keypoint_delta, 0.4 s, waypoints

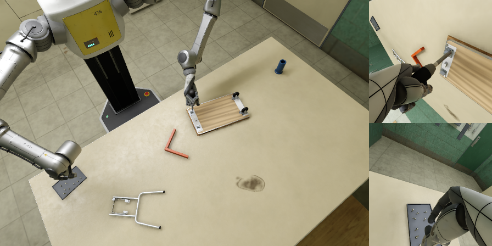R -593 1037 278, 6 100 -6, -98 5 -18, 0, tips 18 39 122, 19 62 124, 7 47 80, -11 44 71. L 47 987 655, 72 32 -61, 68 -48 55, 0, tips 25 -81 121, 25 -83 101, 6 -55 88, -12 -42 79. Base. Camera 1894, -4 88 47, 100 5 0

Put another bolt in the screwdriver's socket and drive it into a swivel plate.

R461527469502499505505499496t500501500i499499499m500500500r500500500 L500499499499502502499502502t504485488i500506498m500500496r500498495 B500499500
